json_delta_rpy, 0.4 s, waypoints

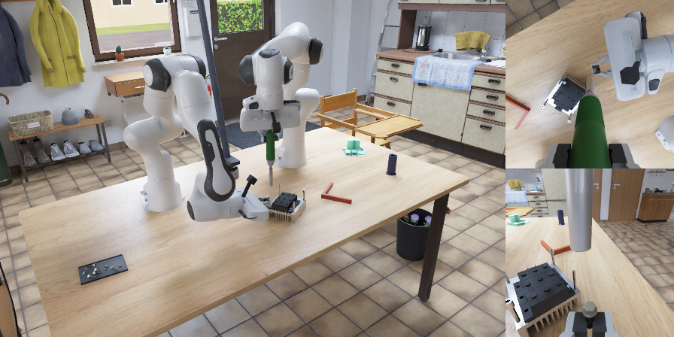R 515 -142 139, 17 98 -13, 98 -17 0, 4. L 515 -119 379, 0 0 -100, -42 -91 0, 30. Camera 1548 -870 845, -76 50 -41, 56 83 -3

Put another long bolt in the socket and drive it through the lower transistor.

{"right": {"position": {"x": 0.1, "y": -0.5, "z": 0.0}}, "left": {"position": {"x": 2.6, "y": -12.6, "z": -26.7}, "rotation": {"roll": -0.3, "pitch": -0.7, "yaw": 0.0}, "grip": 0.00}}
